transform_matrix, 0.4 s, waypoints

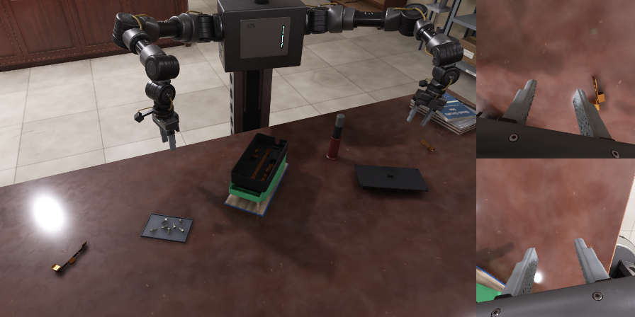R 534 -450 147, 0 0 -100, -91 -42 0, 50. L 521 554 102, 6 -28 -96, 33 91 -25, 50. Base. Camera 1580 -403 922, -75 15 -64, 19 98 0
right matrix: 0.425 -0.905 -0.001 0.534 -0.905 -0.425 0.003 -0.450 -0.003 0.000 -1.000 0.147; gripper: 0.050
left matrix: -0.942 0.331 0.058 0.521 0.303 0.910 -0.284 0.554 -0.147 -0.250 -0.957 0.102; gripper: 0.050
base: 0.000 0.000 0.000

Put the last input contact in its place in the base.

left matrix: -0.983 -0.171 0.072 0.541 -0.186 0.923 -0.337 0.619 -0.009 -0.344 -0.939 0.070
